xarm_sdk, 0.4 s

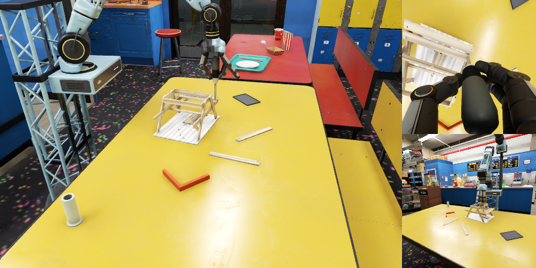R 689 96 244, 6 0 -100, 99 8 6, 23, tips 0 -20 175, 30 19 177, 0 26 178, -30 107 171. Base. Camera 825 -1326 729, -12 86 -49, 99 14 -1
arm.set_servo_cartesian([688.8, 96.4, 244.2, 176.4, 0.5, 94.6])
arm.set_gripper_position(129)
arm.move_thumb(0.0, -20.2, 175.3)
arm.move_index(30.3, 19.3, 177.0)
arm.move_middle(0.0, 26.3, 177.9)
arm.move_ring(-30.3, 107.5, 170.7)
base.move(0.0, 0.0, 0.0)

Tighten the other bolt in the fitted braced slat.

arm.set_servo_cartesian([694.2, 95.5, 243.9, 176.4, 0.0, 122.8])
arm.set_gripper_position(48)
arm.move_thumb(0.0, 3.8, 165.1)
arm.move_index(30.3, -0.7, 168.9)
arm.move_middle(0.0, 5.4, 170.1)
arm.move_ring(-30.3, 107.7, 170.6)
